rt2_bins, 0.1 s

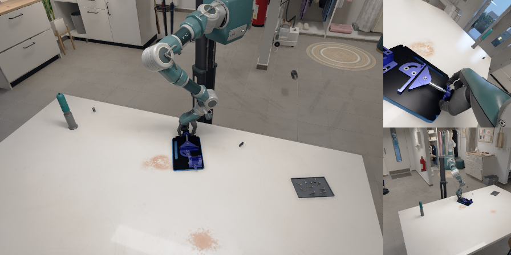R 190 -406 30, 2 -6 -100, -60 -80 3, 23, tips 15 23 124, 16 77 125, 6 45 62, -10 43 56, -22 42 51. Base. Camera 878 -1002 886, -55 50 -66, 68 74 0

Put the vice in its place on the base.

0 128 128 127 128 128 128 233 128 128 128 128 128 128 128 128 128 128 128 128 128 128 128 128 128 128
